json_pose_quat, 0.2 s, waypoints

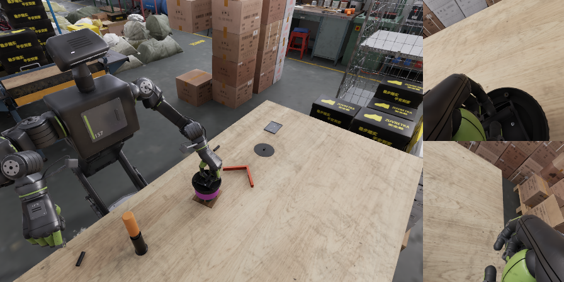R 422 -329 278, 0 0 -100, 94 -34 0, 14, tips 17 27 106, 18 67 108, 7 44 74, -10 40 66, -21 39 60. L 490 189 117, 1 -19 -98, -97 -24 4, 3, tips 17 -31 107, 19 -55 108, 6 -45 63, -10 -43 56, -22 -42 51. Base. Camera 945 -295 884, -52 57 -64, 75 67 -1
{"right": {"position": [0.422, -0.329, 0.278], "rotation": [0.001, -0.819, -0.574, 0.001], "gripper": 0.014, "thumb": [0.017, 0.027, 0.106], "index": [0.018, 0.067, 0.108], "middle": [0.007, 0.044, 0.074], "ring": [-0.010, 0.040, 0.066], "little": [-0.021, 0.039, 0.060]}, "left": {"position": [0.490, 0.189, 0.117], "rotation": [0.073, 0.785, -0.612, 0.064], "gripper": 0.003, "thumb": [0.017, -0.031, 0.107], "index": [0.019, -0.055, 0.108], "middle": [0.006, -0.045, 0.063], "ring": [-0.010, -0.043, 0.056], "little": [-0.022, -0.042, 0.051]}, "base": [0.000, 0.000, 0.000]}

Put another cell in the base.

{"right": {"position": [0.422, -0.329, 0.277], "little": [-0.022, 0.039, 0.059]}, "left": {"position": [0.490, 0.190, 0.112], "gripper": 0.000, "thumb": [0.017, -0.034, 0.105], "index": [0.021, -0.048, 0.103]}}
